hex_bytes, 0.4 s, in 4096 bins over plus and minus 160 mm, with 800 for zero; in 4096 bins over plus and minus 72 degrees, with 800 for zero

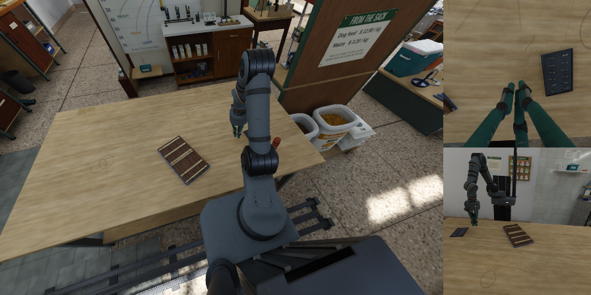R 99 717 580, 4 100 2, 50 -4 87, 12. Base. Camera 800, 0 83 56, 100 0 0

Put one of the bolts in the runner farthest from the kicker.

5CEAFB8D57E27FAACDE85800800800
